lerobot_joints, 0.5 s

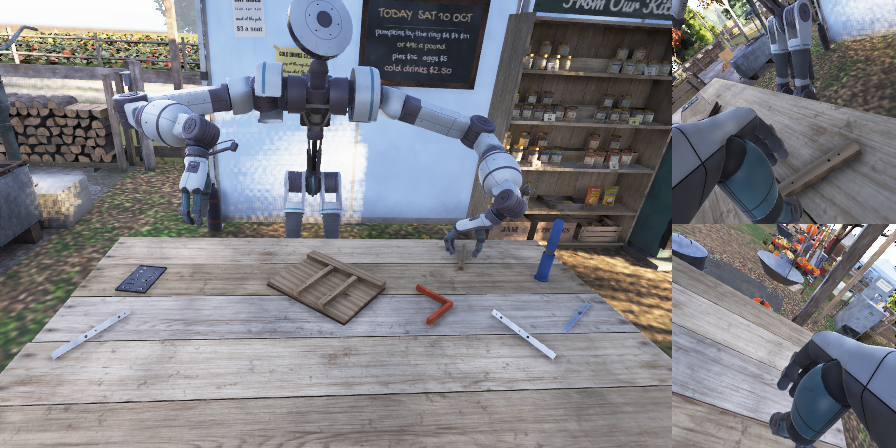R joints 82 76 -65 126 50 -72 63, 627 -360 254, -1 0 -100, 99 -17 -1, 33, tips 21 31 153, 30 84 154, 6 84 154. L joints 35 77 -33 91 111 -85 -115, 460 553 46, 0 0 -100, 44 90 0, 60, tips 22 -18 154, 30 -98 155, 6 -98 155. Torso joints 488. Base. Camera 1712 -74 750, -90 10 -43, 8 100 5
{"right_j1.pos": 81.8, "right_j2.pos": 76.2, "right_j3.pos": -64.5, "right_j4.pos": 126.3, "right_j5.pos": 49.8, "right_j6.pos": -72.4, "right_j7.pos": 63.1, "right_grip.pos": 27, "right_thumb_x.pos": 21.4, "right_thumb_y.pos": 31.1, "right_thumb_z.pos": 152.7, "right_index_x.pos": 30.1, "right_index_y.pos": 84.2, "right_index_z.pos": 154.2, "right_middle_x.pos": 5.8, "right_middle_y.pos": 84.1, "right_middle_z.pos": 154.1, "left_j1.pos": 35.3, "left_j2.pos": 77.3, "left_j3.pos": -33.3, "left_j4.pos": 91.2, "left_j5.pos": 111.5, "left_j6.pos": -85.0, "left_j7.pos": -115.4, "left_grip.pos": 50, "left_thumb_x.pos": 21.6, "left_thumb_y.pos": -17.7, "left_thumb_z.pos": 153.6, "left_index_x.pos": 29.7, "left_index_y.pos": -97.7, "left_index_z.pos": 154.8, "left_middle_x.pos": 6.0, "left_middle_y.pos": -98.0, "left_middle_z.pos": 154.7, "t1.pos": 487.7, "forward.pos": 0.0, "left.pos": 0.0, "turn_left.pos": 0.0}

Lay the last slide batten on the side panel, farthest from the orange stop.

{"right_j1.pos": 81.8, "right_j2.pos": 76.2, "right_j3.pos": -64.5, "right_j4.pos": 126.2, "right_j5.pos": 49.8, "right_j6.pos": -72.4, "right_j7.pos": 63.1, "right_grip.pos": 27, "right_thumb_x.pos": 21.3, "right_thumb_y.pos": 31.2, "right_thumb_z.pos": 152.7, "right_index_x.pos": 30.1, "right_index_y.pos": 84.2, "right_index_z.pos": 154.1, "right_middle_x.pos": 5.9, "right_middle_y.pos": 83.3, "right_middle_z.pos": 154.0, "left_j1.pos": 32.1, "left_j2.pos": 79.0, "left_j3.pos": -33.5, "left_j4.pos": 91.1, "left_j5.pos": 113.0, "left_j6.pos": -82.4, "left_j7.pos": -117.8, "left_grip.pos": 37, "left_thumb_x.pos": 21.6, "left_thumb_y.pos": -26.2, "left_thumb_z.pos": 153.6, "left_index_x.pos": 29.7, "left_index_y.pos": -89.1, "left_index_z.pos": 154.9, "left_middle_x.pos": 6.0, "left_middle_y.pos": -89.3, "left_middle_z.pos": 154.7, "t1.pos": 487.7, "forward.pos": 0.0, "left.pos": 0.0, "turn_left.pos": 0.0}
